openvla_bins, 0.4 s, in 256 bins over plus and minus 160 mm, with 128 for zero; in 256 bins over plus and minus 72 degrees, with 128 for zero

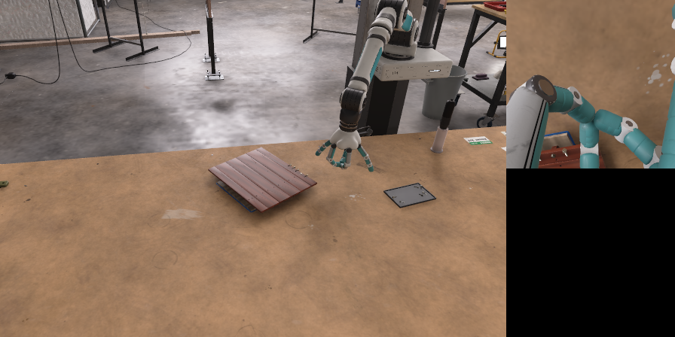R 312 -9 1426, -5 85 53, -49 44 -75, 3, tips 0 -8 130, 100 -32 139, 7 8 132, -7 7 132, -100 -33 139. Base. Camera 864, 0 -83 -56

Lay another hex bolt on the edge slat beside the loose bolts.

62 114 150 125 142 138 0 128 128 128 128 128 128 128 128 128 128 128 128 128 128 128 128 128 128
